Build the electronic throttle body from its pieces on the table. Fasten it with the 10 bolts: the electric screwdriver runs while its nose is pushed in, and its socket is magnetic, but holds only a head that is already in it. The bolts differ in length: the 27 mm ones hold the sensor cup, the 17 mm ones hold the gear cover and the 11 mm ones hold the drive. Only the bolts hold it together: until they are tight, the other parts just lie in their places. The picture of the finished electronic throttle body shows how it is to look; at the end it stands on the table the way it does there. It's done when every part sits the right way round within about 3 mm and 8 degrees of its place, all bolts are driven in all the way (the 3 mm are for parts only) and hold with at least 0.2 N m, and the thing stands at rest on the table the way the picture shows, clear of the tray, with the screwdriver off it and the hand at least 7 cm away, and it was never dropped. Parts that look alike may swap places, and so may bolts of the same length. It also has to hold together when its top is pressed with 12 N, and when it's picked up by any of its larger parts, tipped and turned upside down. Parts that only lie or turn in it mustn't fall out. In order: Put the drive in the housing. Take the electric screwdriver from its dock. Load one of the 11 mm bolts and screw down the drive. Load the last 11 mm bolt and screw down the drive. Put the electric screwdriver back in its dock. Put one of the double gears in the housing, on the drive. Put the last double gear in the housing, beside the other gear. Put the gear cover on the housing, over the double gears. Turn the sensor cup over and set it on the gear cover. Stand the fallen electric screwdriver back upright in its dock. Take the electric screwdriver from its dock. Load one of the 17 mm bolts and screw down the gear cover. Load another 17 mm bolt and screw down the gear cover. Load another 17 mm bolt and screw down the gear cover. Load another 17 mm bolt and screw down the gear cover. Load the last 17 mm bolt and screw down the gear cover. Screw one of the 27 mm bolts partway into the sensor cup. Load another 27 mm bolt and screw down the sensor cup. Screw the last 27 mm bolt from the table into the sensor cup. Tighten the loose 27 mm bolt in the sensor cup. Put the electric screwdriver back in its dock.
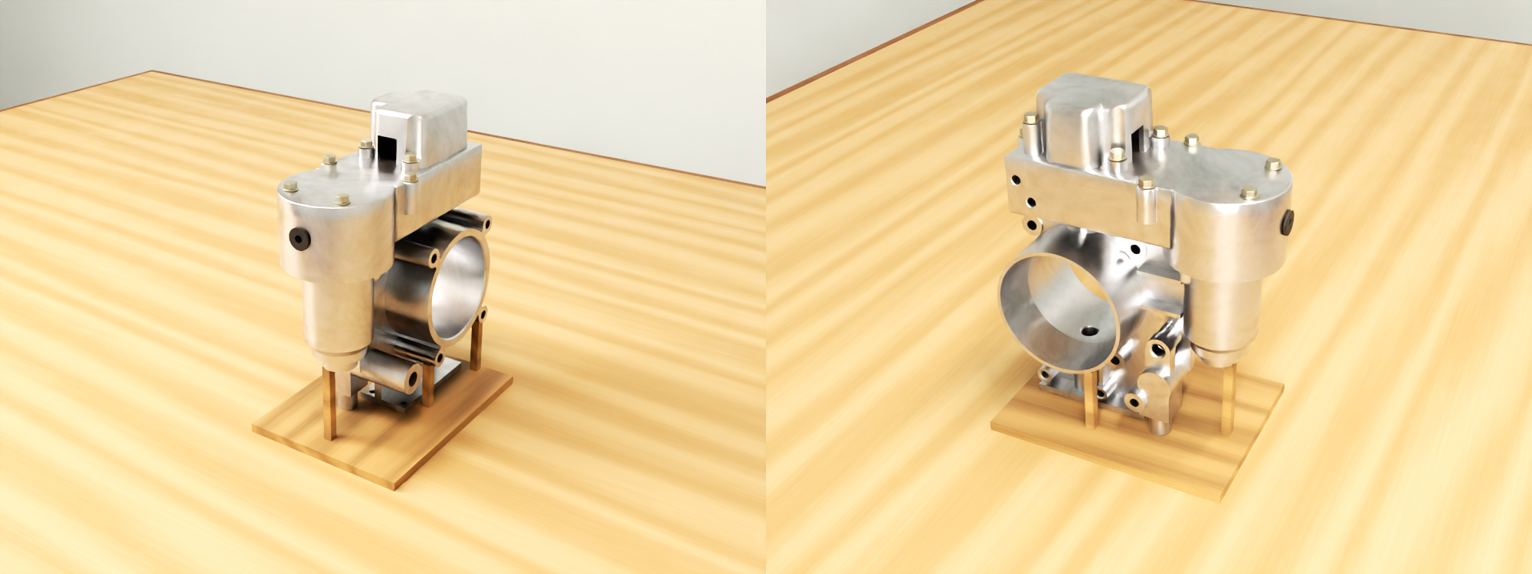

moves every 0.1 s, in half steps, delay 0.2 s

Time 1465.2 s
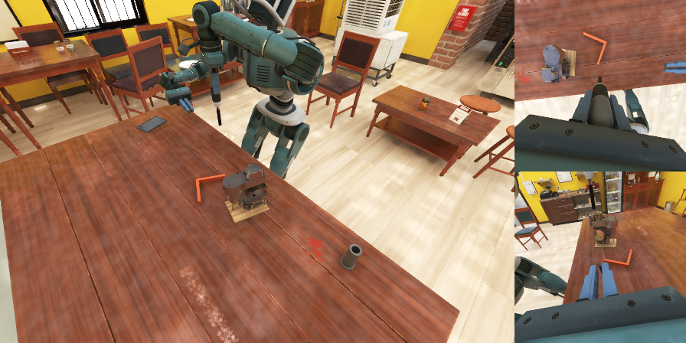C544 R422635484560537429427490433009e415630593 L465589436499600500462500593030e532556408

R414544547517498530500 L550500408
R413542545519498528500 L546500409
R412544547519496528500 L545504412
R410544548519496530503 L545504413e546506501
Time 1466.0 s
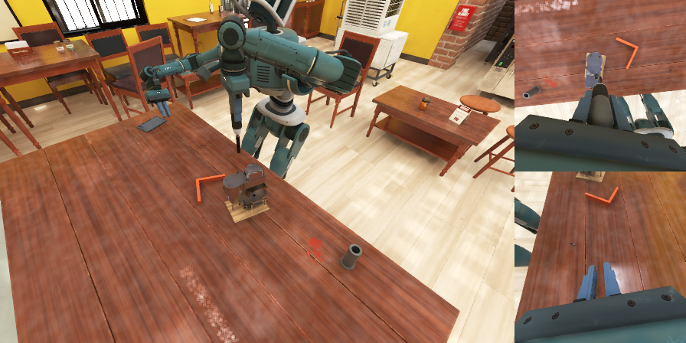C544 R385655505538575446436479426014e409620595 L485591398498600499462500593030e556561404

R412542549521494527503 L511536480
R414542549521494527495 L504536493
R413542551523494527500 L500528500
R412542549523494527500 L500518500
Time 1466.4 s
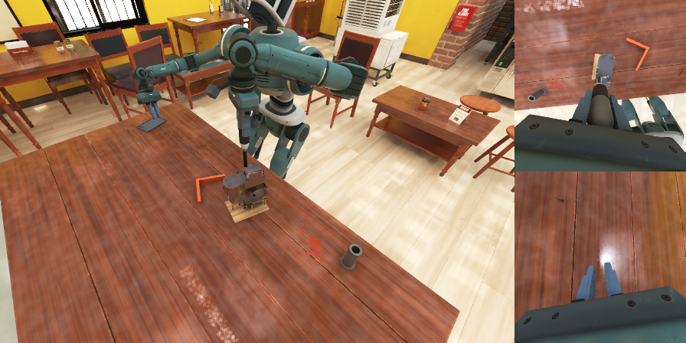C544 R365664516524588459444478420017e406618591 L490598389498600499462500593030e561565404

R412542547523494527500 L500508500
R411542545523494527500
R422540540520494523500
R435538534516494520500
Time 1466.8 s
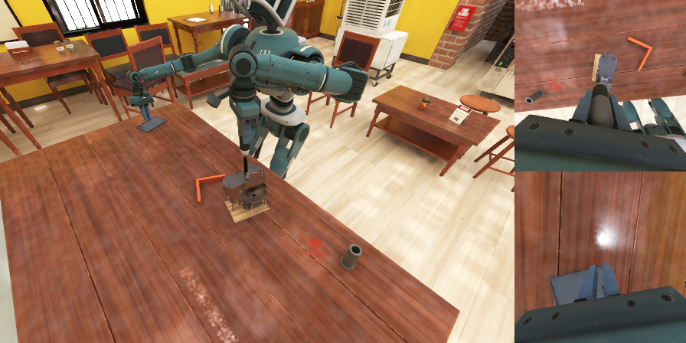C544 R347673527508597475452482414012e403617584 L490603389499600499462500593030e562567403

R451536525513496515500
R465532515509498510500
R479524506504498507500
R490518501
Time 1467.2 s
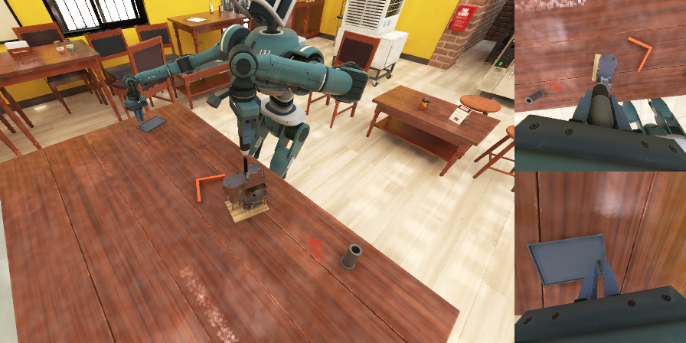C544 R333681535495599488458487410012e401617576 L490603389499600499462500593030e562567403

hold
R499504498
hold
hold
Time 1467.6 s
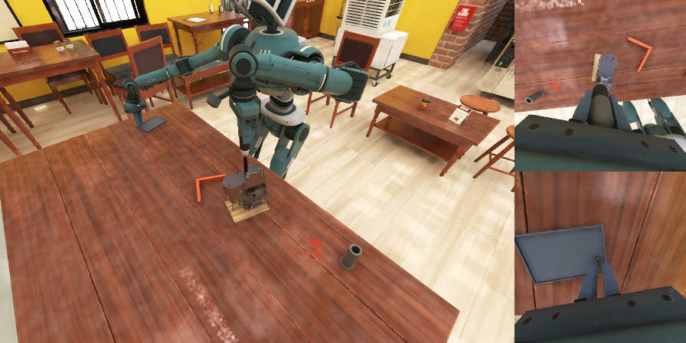C544 R330685535493599490459488410012e401618573 L490603389499600499462500593030e562567403

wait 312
R501504502
R499508502502502499500
R498512501
R498512501
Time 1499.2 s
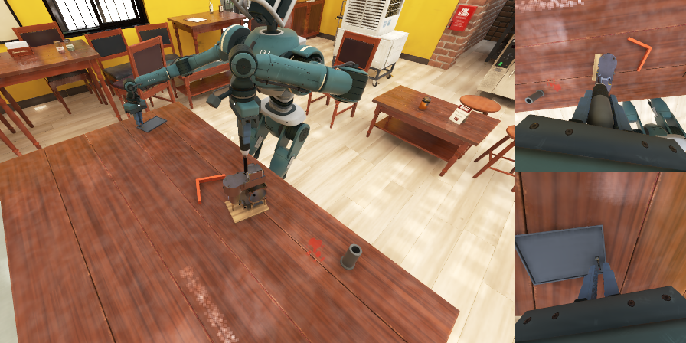C544 R330685535492599490459487410012e401618573 L490603389499600499462500593030e562567403

R498510501499500498500
R500510500
R500510500
R499512502
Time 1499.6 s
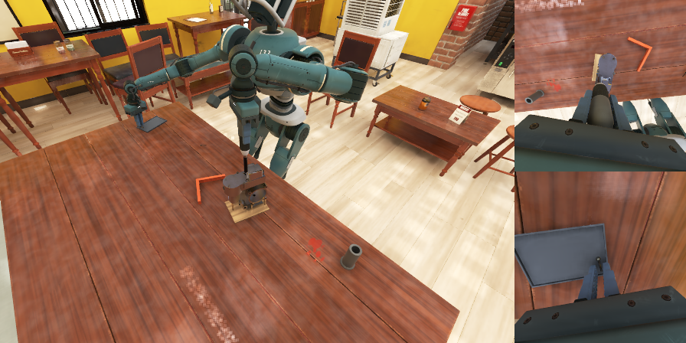C544 R329688536493599491458489410012e401618571 L490603389499600499462500593030e562567403

R498512501
R499510498
R500510500
R500500500
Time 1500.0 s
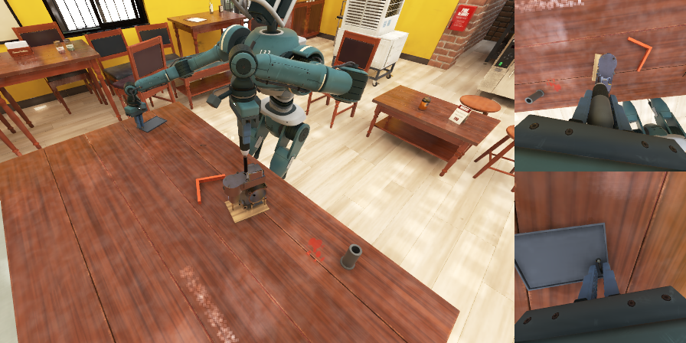C544 R329690536494599490458489410012e401619569 L490603389499600499462500593030e562567403

hold
hold
hold
hold
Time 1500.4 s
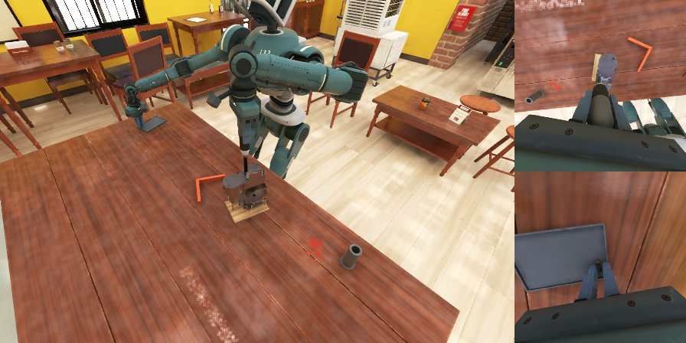C544 R329690536494599490458489410012e401619568 L490603389499600499462500593030e562567403

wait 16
R500500500500500500495
hold
hold
hold
R501500502
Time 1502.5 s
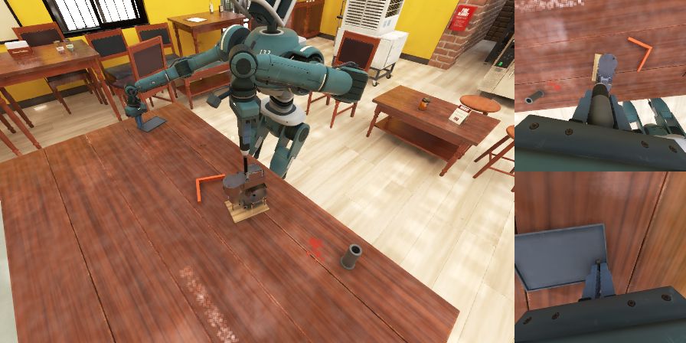C544 R329690536494599490458489410004e401619568 L490603389499600499462500593030e562567403

R504500505
R504500507
R501502504504500499500
R500502500507500496500
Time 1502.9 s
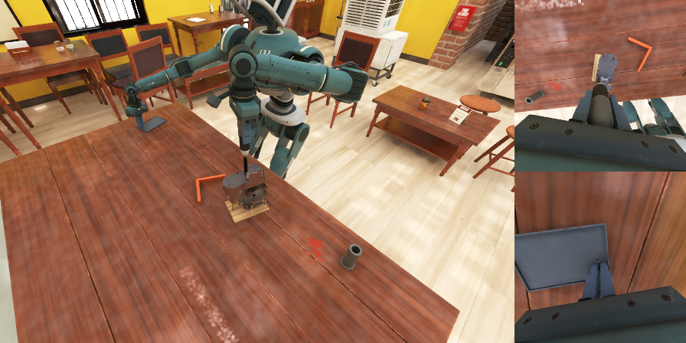C544 R330690536493599491458489410004e401619569 L490603389499600499462500593030e562567403

R499504498510500493500
R498504501510500493500
R499504502510500493500
R501502502509500495500
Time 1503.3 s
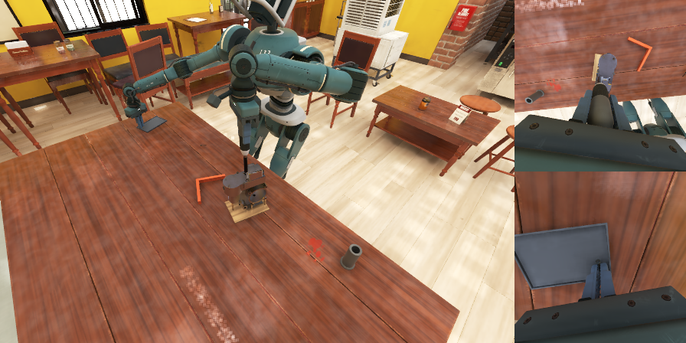C544 R330691537497600496457495410004e400618565 L490603389499600499462500593030e562567403

hold
hold
hold
R500502500500500500495
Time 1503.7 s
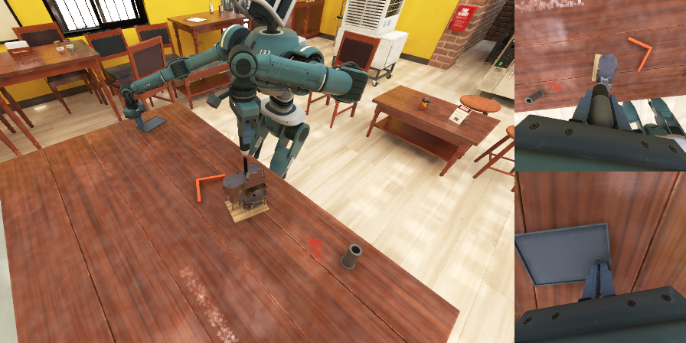C544 R330691537500600501457501410004e399615556 L490603389499600499462500593030e562567403

hold
hold
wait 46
R501500502 L499496502500498500500
R501494502 L495492510500496500500
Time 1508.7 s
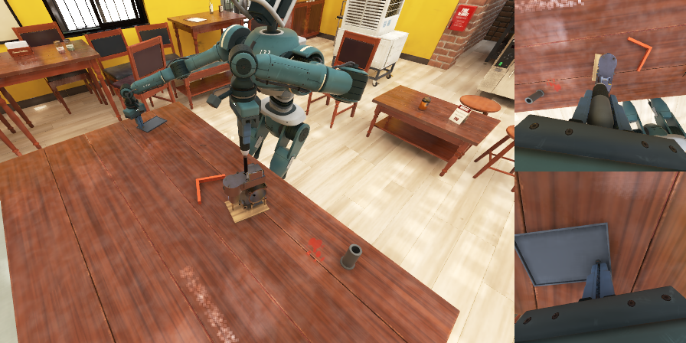C544 R330691537500600501457501410003e399615555 L490603389499600499462500593030e562567403

R500486500 L489488520500490500500
R501476498498500499500 L483482532500482500500
R507466494497502497500 L476476545500474500500
R519458488494502495500 L470468561500468500500
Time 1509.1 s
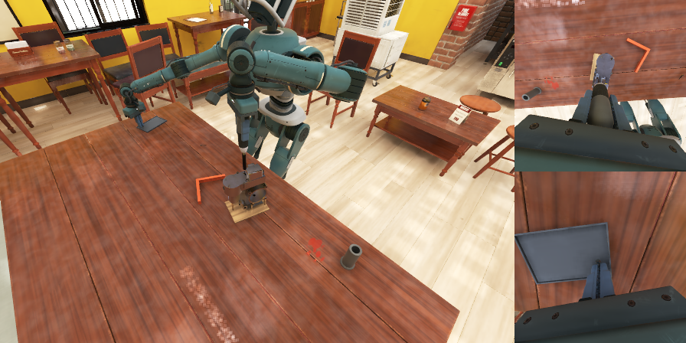C544 R330689537500600501457501410003e399615558 L489601392499600499457500590030e561567404

R537456478491504490500 L465466573500462500500
R555458467488504487500 L461468580500458500500
R568462457482506482500 L458472582502456499500e456460513
R583464450479508479500 L456478582502454499500
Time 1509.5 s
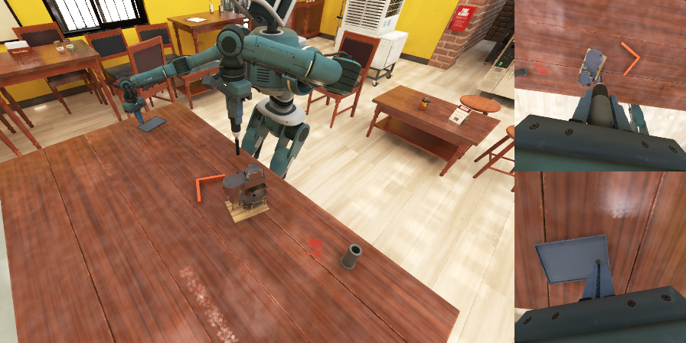C544 R335680533505600496455498411003e399615568 L482595405499600498436500577030e556562404

R593466447479508477500 L456484584500454500500
R596466444478508475500 L455492587500454500500
R594466443478508475500 L455496588500454500500
R589466442478508475500 L455496588500456500500
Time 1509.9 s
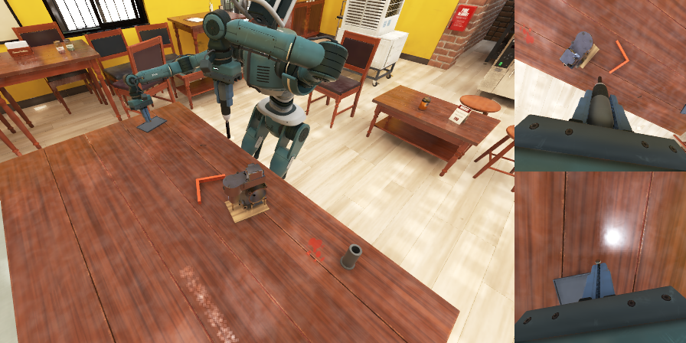C544 R353673522518597481450492414003e402617579 L472591423500600498414501551030e546554407

R590466444477508473500 L455494588500456500500e441460534
R592464443477508473500e517522516 L455494588500454500500
R593464441478508475500 L455494587500454500500
R593464441477506473500 L454490583500456500500
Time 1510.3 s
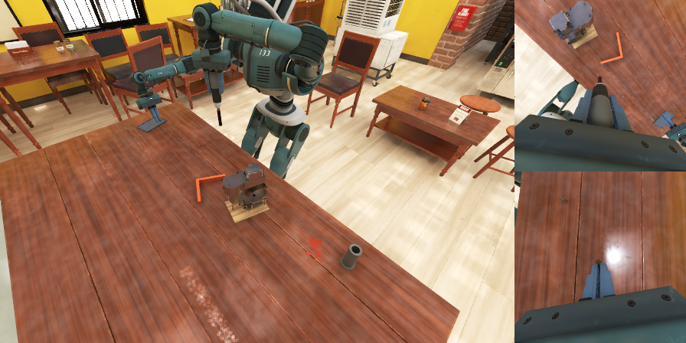C544 R373665510533588465443489418003e405620585 L463590442501600498402501520030e533547413

R591462442479506473500 L458488575500462500500
R591462442479506473500 L469490564500468500500
R592464443479506473500 L477492549501476502500
R590464446479506473500 L484492530501484502500
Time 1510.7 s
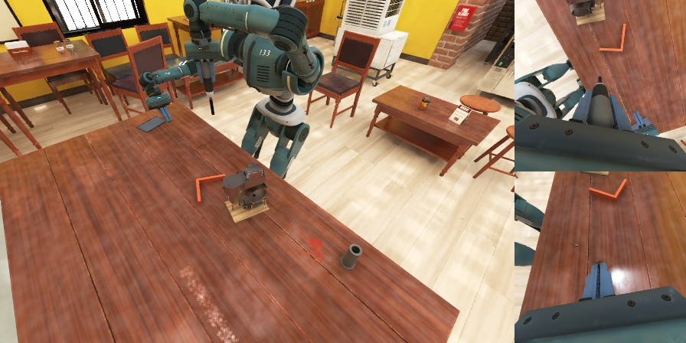C544 R392657498546574451437488423003e408625587 L453589459502600498401502490030e520539423

R590464446480506475500 L491494517500490500500
R588462446482506474500
R587460449481504472500 L501498502
R587460449481504472500
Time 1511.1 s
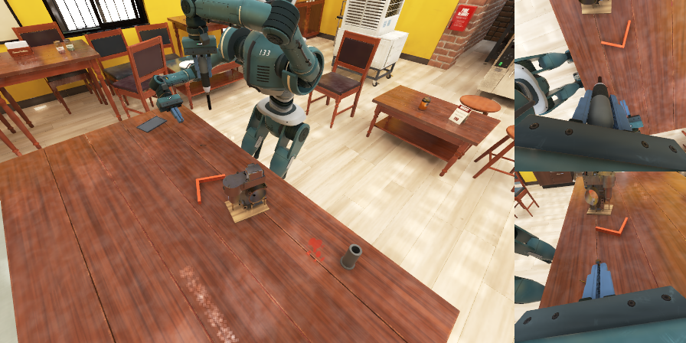C544 R412650486556556439432490428003e412630587 L450588465502600498402501479030e515537429

R587460449481504472500
R590462450482504474500
R588462453482502474500
R581462455482502476500
